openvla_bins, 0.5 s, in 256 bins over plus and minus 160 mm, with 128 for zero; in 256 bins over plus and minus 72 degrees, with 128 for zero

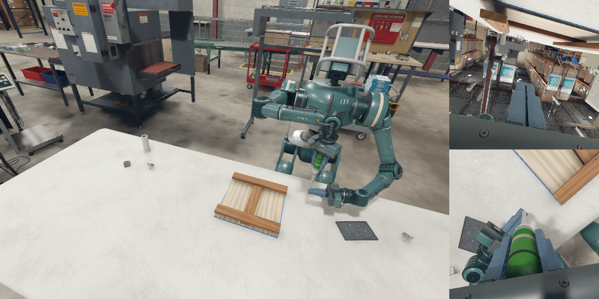R 398 65 930, -5 83 56, -61 -47 64, 31. L 401 194 1014, -96 -9 25, -26 54 -80, 1. Base. Camera 1595, 4 -82 -56

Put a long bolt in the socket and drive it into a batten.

125 124 129 128 126 127 0 135 129 126 128 128 128 20 128 128 128
